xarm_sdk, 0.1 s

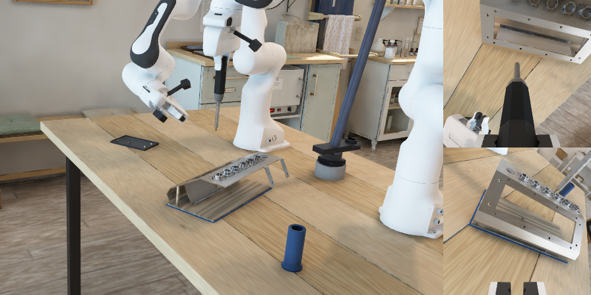R 434 -268 164, -24 90 -35, 77 40 50, 10. L 421 -77 367, 0 -1 -100, 81 58 -1, 28. Camera 1229 1119 595, -54 -78 -31, -83 55 8
right.set_servo_cartesian([434.3, -267.8, 164.5, 125.1, -52.1, 165.7])
right.set_gripper_position(101)
left.set_servo_cartesian([421.0, -76.8, 367.4, -179.5, 0.5, 125.6])
left.set_gripper_position(296)

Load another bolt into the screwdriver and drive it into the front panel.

right.set_servo_cartesian([440.4, -290.5, 155.9, 122.2, -31.3, 176.8])
right.set_gripper_position(104)
left.set_servo_cartesian([426.3, -24.2, 360.4, -179.7, 0.1, 125.8])
left.set_gripper_position(0)
